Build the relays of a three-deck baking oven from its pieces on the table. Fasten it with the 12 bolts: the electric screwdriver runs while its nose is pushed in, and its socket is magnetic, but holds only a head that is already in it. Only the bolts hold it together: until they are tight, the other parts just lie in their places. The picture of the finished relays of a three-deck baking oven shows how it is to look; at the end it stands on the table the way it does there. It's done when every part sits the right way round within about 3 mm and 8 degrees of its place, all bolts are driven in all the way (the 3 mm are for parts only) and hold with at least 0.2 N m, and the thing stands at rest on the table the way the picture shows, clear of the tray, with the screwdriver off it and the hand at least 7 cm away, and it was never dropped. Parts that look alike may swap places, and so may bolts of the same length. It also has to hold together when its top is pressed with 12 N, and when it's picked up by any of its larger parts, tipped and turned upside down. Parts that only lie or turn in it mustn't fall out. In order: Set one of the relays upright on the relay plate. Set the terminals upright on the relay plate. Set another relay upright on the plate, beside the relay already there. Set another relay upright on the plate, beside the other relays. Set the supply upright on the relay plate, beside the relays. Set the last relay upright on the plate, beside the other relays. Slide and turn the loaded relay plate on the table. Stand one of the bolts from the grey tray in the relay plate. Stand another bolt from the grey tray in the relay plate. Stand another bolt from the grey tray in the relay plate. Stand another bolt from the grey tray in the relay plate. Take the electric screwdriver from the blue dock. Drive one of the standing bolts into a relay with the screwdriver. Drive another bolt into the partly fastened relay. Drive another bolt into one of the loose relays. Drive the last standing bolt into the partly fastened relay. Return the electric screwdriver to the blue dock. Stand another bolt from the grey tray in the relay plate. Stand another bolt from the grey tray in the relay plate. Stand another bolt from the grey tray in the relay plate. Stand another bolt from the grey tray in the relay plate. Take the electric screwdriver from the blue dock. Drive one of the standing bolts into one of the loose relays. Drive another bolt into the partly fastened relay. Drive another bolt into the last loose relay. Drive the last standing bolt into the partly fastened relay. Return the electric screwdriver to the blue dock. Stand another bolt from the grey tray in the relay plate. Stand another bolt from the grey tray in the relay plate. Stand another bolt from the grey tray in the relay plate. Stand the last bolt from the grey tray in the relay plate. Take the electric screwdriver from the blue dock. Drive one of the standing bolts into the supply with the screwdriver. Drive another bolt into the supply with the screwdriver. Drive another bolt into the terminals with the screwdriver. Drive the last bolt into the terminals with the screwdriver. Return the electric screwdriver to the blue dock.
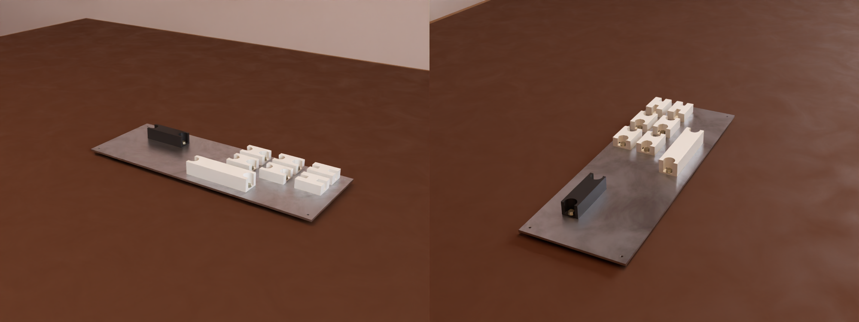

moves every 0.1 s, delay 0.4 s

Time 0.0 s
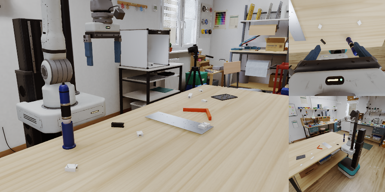C515 R463526441500600500436500423110e399441504

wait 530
B495500500
B484500500
B471500500
B462500501
B456500501
B454500501
R500500501 B456500501
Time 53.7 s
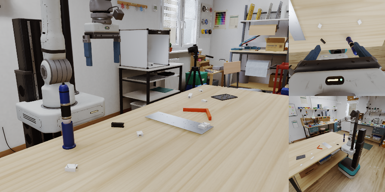C515 R461527443500600500436500423110e397441506

B463500501
B474500501
B487500501
R502500499 B495500503
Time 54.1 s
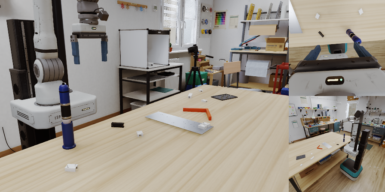C515 R447526454500600500436500423110e384441517

R503500501500499500500 B499500508
R503500504500498500500 B500500514
R505500506500498500500 B501500521
R507500508500497500500 B501500528
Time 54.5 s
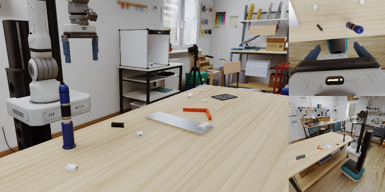C515 R439526462500600500436500423110e375441524

R508500509500497500500 B501500535
R507500510500497500500 B501500542
R508500510500497500500 B501500550
R508500511500496500500 B500500557
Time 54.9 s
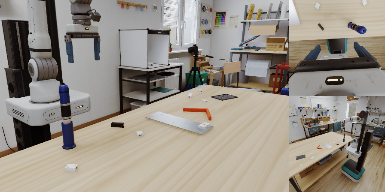C515 R441526465500600500439500421110e375441524

R507500511500496500500 B500501564
R506500511500497500500 B500501571
R507500512500497500500 B501502578
R506500512501497500500 B500501584
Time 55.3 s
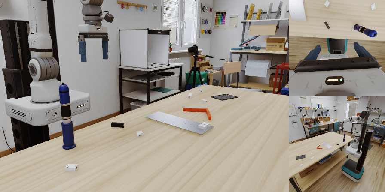C515 R450527475500600500449500414110e376441525

R503499511501497500500 B501502590
R504500511500497500500 B502503596
R504501511500497500500 B501502601
R501499510500497499500 B500503606
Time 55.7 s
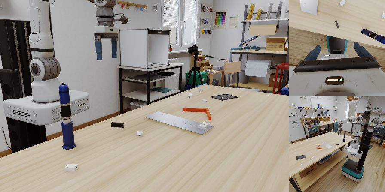C515 R459527492500600500466500406110e377441527

R501500510 B501505608
R503501511500498500500 B499504613
R499499507501498500500 B498504618
R497498506501498500500 B501508616
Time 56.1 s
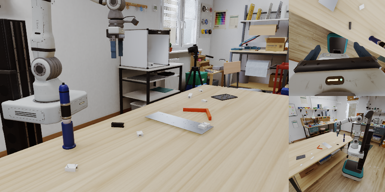C515 R466527515500600500488500401110e379441530

R502502509 B503509614
R503502502 B500504609
R497497491 B501506614
R501500501 B503509614
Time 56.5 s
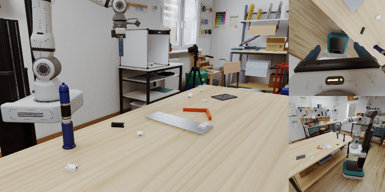C515 R467526542500600501515501401110e379441533

R502503506 B500505613
B502507616
B504512608
R504504506499501500500 B500506602
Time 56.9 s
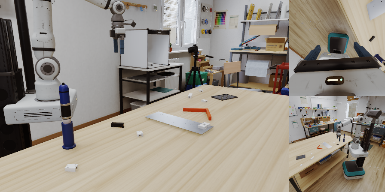C515 R461526571500600501541501409110e379441539

R503497487501502499500 B499505606
R501498494 B501511604
R501505510498501500500 B497507598
R503498492 B496506604
